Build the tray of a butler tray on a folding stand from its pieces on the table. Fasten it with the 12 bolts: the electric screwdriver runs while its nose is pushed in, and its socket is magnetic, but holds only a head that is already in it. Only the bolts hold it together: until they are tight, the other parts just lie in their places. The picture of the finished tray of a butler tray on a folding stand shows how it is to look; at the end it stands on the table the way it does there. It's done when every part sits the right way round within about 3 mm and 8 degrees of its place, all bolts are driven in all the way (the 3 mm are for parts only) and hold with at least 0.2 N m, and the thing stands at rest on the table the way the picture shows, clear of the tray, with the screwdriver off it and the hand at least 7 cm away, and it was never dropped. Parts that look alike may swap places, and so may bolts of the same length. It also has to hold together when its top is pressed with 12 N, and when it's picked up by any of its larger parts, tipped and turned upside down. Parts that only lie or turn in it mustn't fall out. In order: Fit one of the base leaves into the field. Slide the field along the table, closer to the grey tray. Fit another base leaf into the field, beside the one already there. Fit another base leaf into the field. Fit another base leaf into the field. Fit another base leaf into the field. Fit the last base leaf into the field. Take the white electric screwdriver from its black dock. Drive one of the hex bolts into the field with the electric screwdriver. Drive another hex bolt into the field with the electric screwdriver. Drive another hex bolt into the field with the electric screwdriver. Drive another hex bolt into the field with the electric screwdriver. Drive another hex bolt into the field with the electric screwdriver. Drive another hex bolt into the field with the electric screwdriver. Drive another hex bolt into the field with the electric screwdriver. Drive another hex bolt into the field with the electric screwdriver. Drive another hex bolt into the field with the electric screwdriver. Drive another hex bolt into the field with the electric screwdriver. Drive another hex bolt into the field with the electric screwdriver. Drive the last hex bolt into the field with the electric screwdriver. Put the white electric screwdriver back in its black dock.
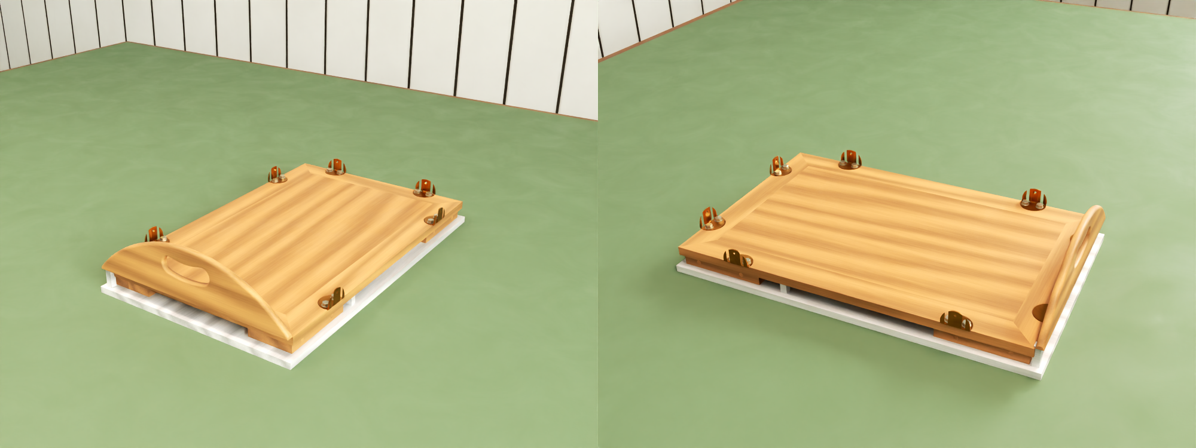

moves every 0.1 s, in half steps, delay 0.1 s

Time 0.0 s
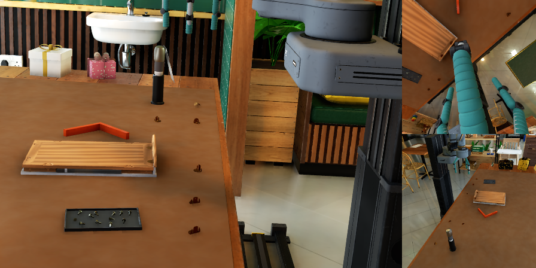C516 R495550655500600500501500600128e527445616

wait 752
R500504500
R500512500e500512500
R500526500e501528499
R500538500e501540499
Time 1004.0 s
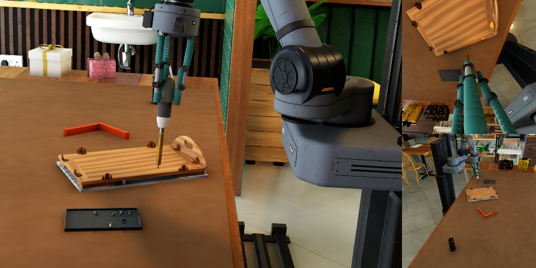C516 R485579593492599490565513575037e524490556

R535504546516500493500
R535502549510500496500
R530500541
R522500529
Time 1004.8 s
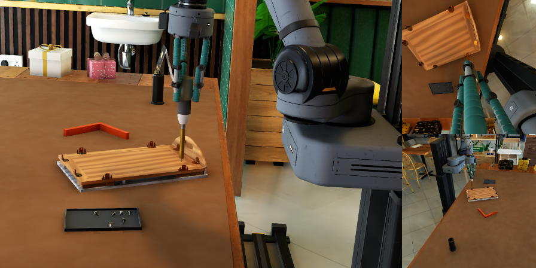C516 R494580606497600501565501576037e527491557

hold
hold
hold
hold
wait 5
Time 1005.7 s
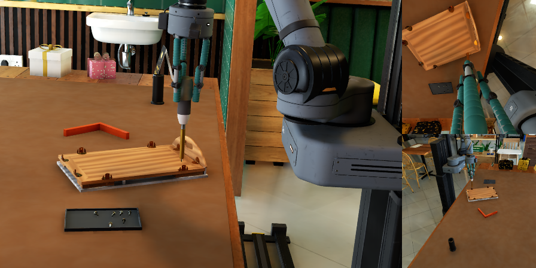C516 R494580606497600501565501576037e527491557

hold
hold
hold
hold
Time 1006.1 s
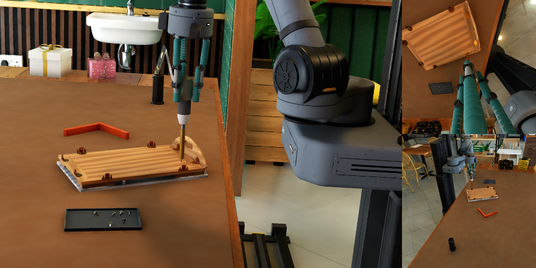C516 R494580606497600501565501576037e527491557

hold
hold
hold
hold
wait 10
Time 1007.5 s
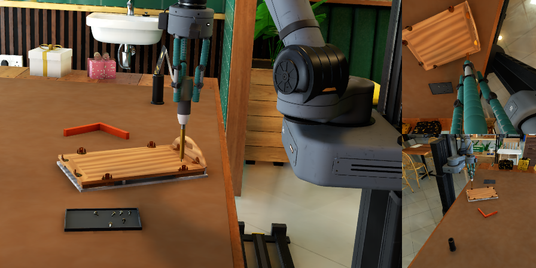C516 R494580606497600501565501576037e527491557

hold
hold
hold
hold
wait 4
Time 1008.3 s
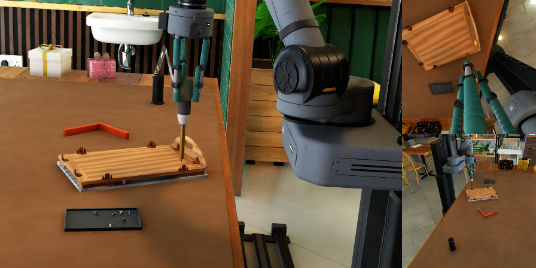C516 R494580606497600501565501576037e527491557

hold
hold
hold
hold
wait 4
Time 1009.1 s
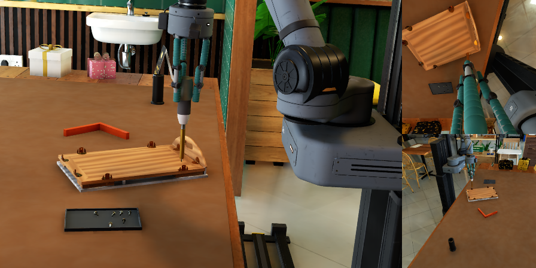C516 R494580606497600501565501576037e527491557

hold
hold
hold
hold
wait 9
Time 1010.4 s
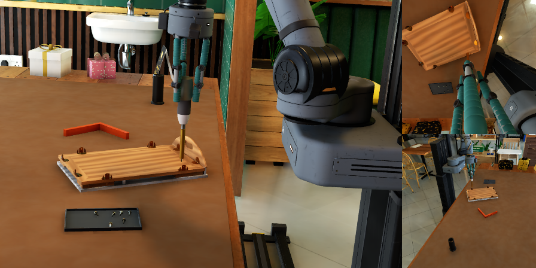C516 R494580606497600501565501576037e527491557

hold
hold
hold
hold
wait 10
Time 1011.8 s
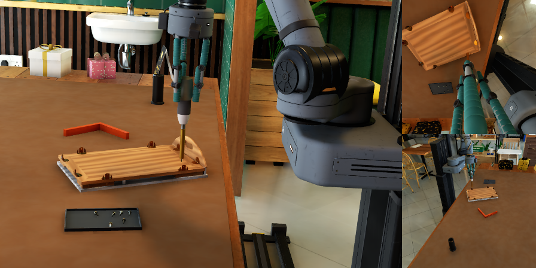C516 R494580606497600501565501576037e527491557

hold
hold
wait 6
R499502499
R496506498
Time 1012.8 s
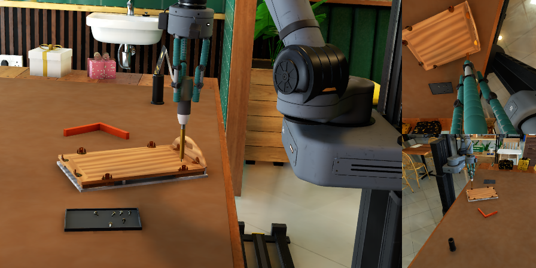C516 R494580606497600501565501576037e527491557

R494510497
R496510496
R499510499
R500510500
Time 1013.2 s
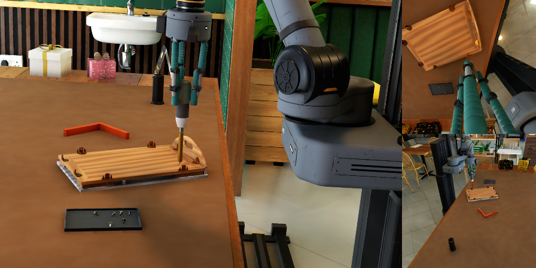C516 R493583605497600501565501576037e527491557

R500508500
R501506499
R501504499
R501502499
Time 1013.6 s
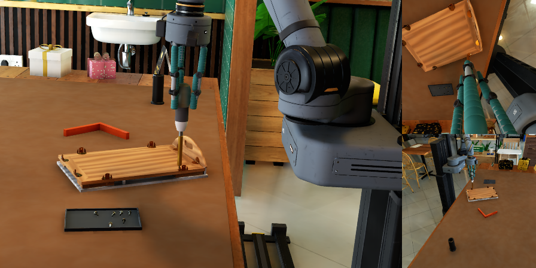C516 R493585605497600501565501576037e526492558

R501502499
R500502500
R500504500
R500504500
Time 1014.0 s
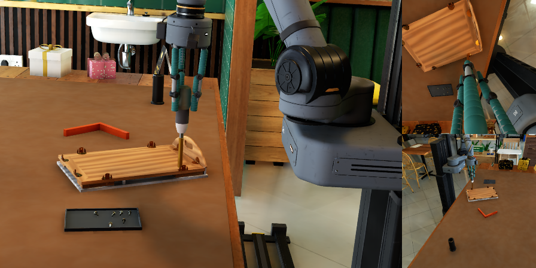C516 R494586605497600501565501576037e526492558

R500504500
R500502500
R500502500
hold
R500504500
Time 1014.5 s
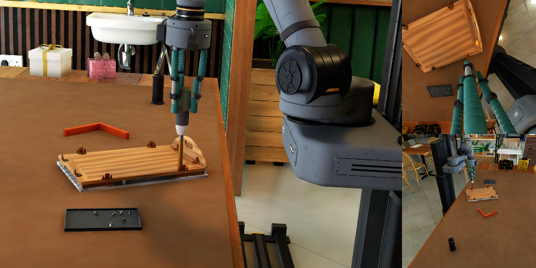C516 R494587605497600501565501576037e526493558

hold
R501506501
hold
R499508501
R499510501
hold
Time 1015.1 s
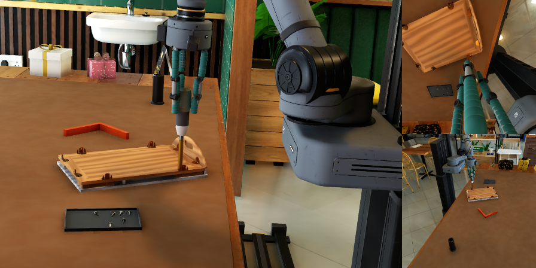C516 R494587605497600500565501576037e526493559

R500508500
hold
R500508500
R500508500
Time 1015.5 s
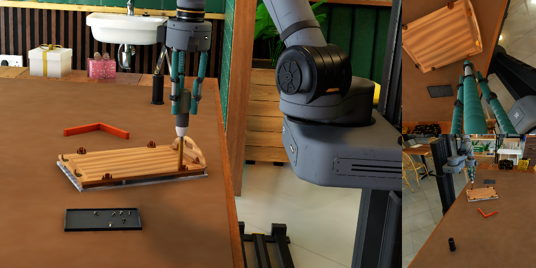C516 R494588605497600501565501576037e526493559

hold
hold
R500508500
hold
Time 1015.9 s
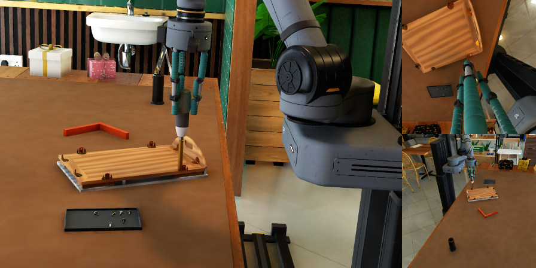C516 R494588605497600501565501576037e526493559

hold
R500508500
hold
hold
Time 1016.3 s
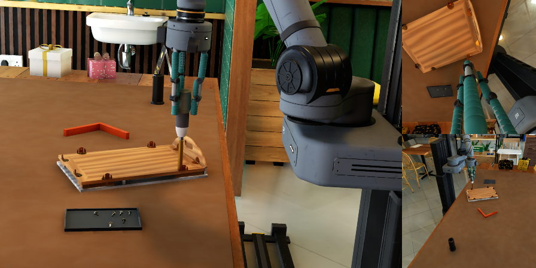C516 R494588605497600501565501576037e526493559

R500508500
hold
hold
hold
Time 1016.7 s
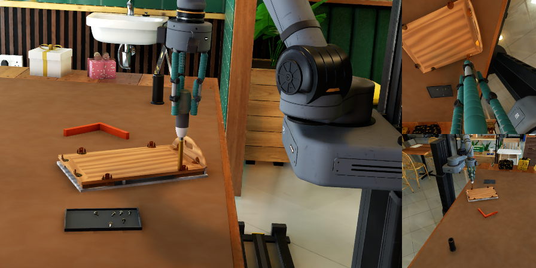C516 R494588605497600501565501576037e526493559

hold
hold
hold
hold
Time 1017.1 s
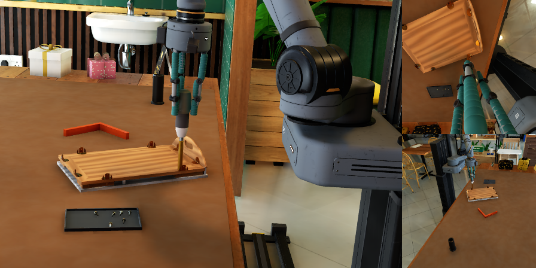C516 R494588605497600501565501576037e526493559

hold
hold
hold
hold
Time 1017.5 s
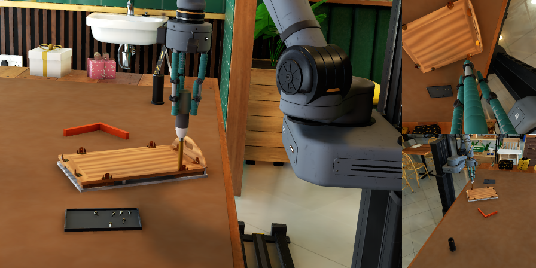C516 R494588605497600501565501576037e526493559

hold
hold
hold
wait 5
R500502500
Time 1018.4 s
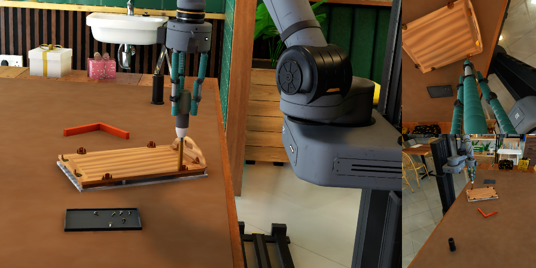C516 R494588605497600501565501576037e526493559

R500494500
R500490500500498500500
R500492500500496500500
R500492500500494500500
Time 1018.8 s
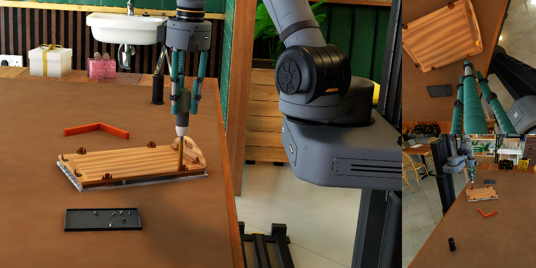C516 R494587605497600501564501577037e526493558

R500496500500492500500
hold
R500496500500502500500
R500494500
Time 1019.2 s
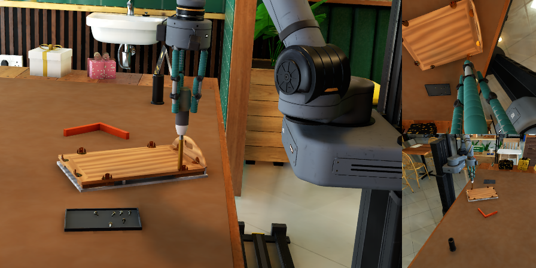C516 R494587605497600500561501579037e526493558

R500494500
R500496500
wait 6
R500496500
R500492500
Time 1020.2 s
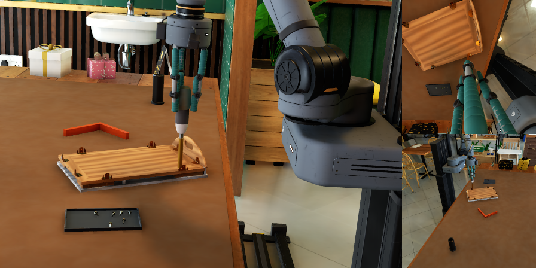C516 R494586605497600500562501578037e526492558

R499484501
R500478503
R500474506500498500500
R501476507
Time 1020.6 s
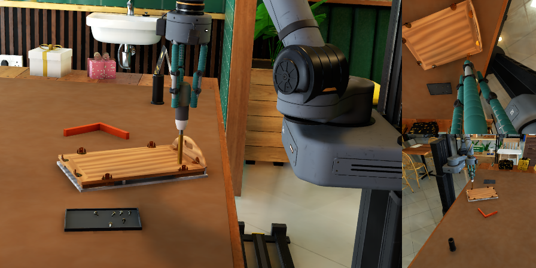C516 R493583605497600501562501578037e526491558

R501480507
R501488504
hold
hold
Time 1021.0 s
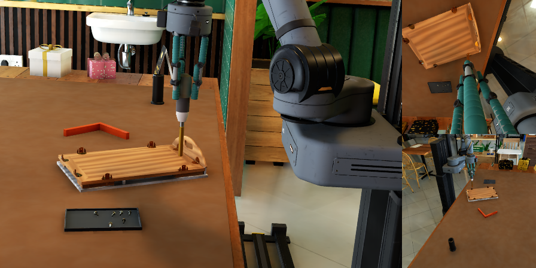C516 R494579607497600500562501579037e526490558

R500498500
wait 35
R499498493
R494498481
R483498464
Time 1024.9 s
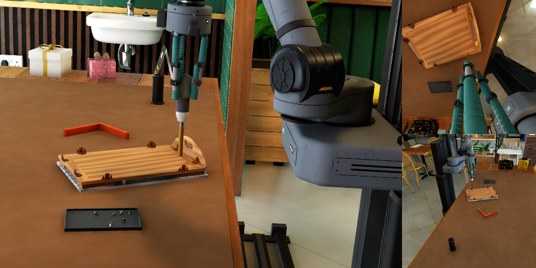C516 R493579606497600500562501579037e526490558

R472500444
R468498425
R465494413e510496449
R465490404500502500500
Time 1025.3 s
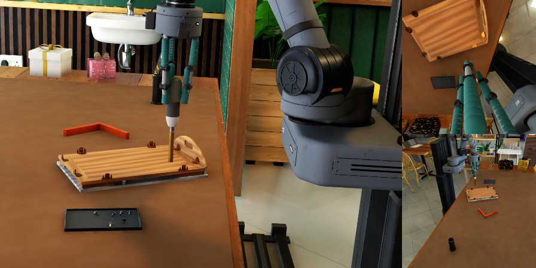C516 R487579593498600501562501579037e527489551

R463488403
R459490404
R458494405499500501500
R459500407
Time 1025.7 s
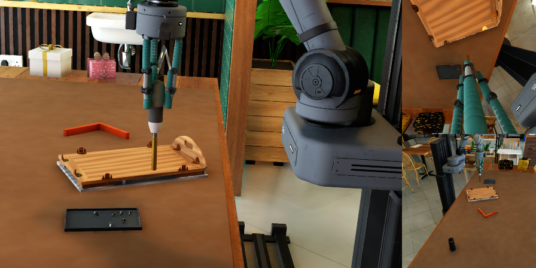C516 R479577571498600501562500578037e528488540

R459504407
R460508408
R462514407
R464518415
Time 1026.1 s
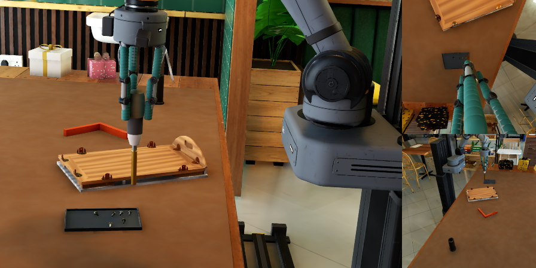C516 R470579551498600501563500578037e525488531

R468520428e482522473
R475518447499500501500
R483514467
R489506483
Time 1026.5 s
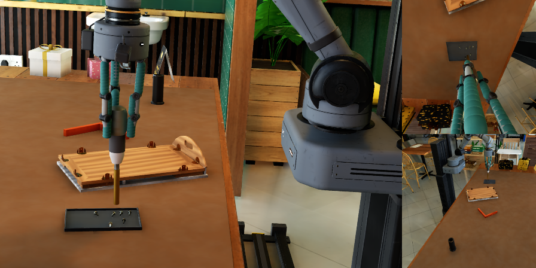C516 R464584537497600501563501578037e521492525

hold
hold
hold
hold
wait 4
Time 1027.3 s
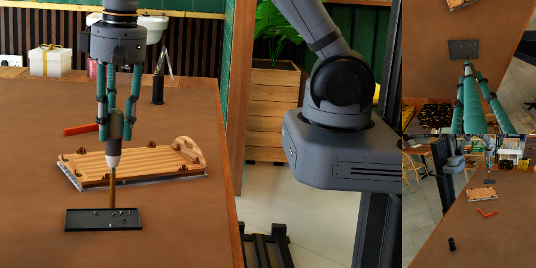C516 R463584536497600501563501578037e521493525

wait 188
R501500499
R500506497
R499514493
R502522490
R505526490
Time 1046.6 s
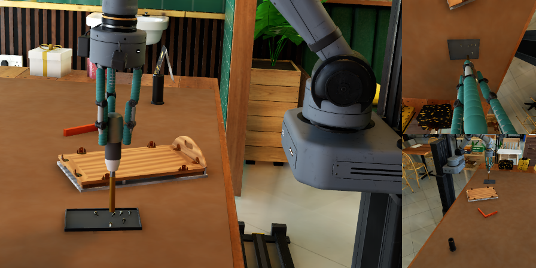C516 R463587535497600501563501578037e520494524

R504522493
R500516497500502500500
R497510500
R493506498500504500500
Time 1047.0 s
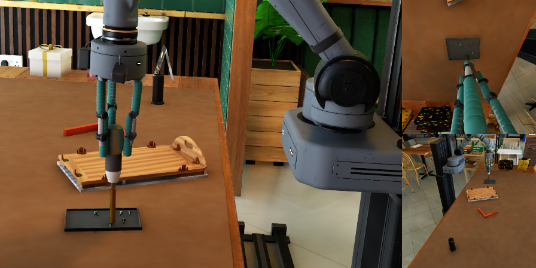C516 R463591533497600501563501577037e519495524

R482506495500510500500
R471502492500516500500
R461500493500520500500
R458500493499522501500
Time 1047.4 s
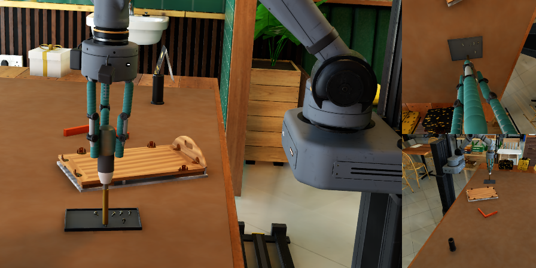C516 R459592532498600501570501572037e516497524

R456500492500524503500
R456500492500524503500
R459500492501522501500
R462500492499520501500
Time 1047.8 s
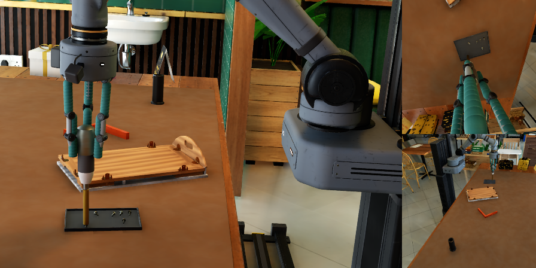C516 R450592531498600502581500558037e508500523

R471498489499516501500
R479498489500510503500
R489498491
R495498494
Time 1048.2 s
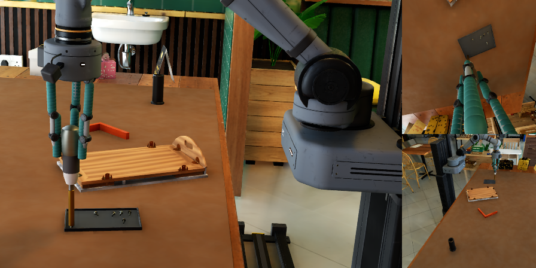C516 R444592528498600502587501549037e503503523

hold
R499498499
R499496499
R500492500
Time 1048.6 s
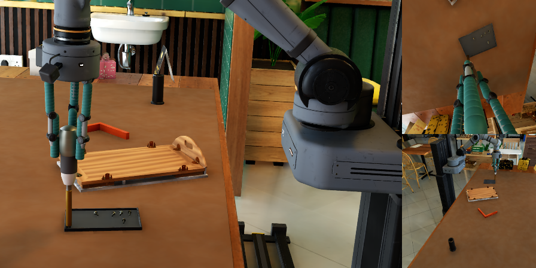C516 R443592528497600502587501550037e503503522

R504488504496500501500
R511486512491502505500
R518490522484504509500
R524494532480506514500
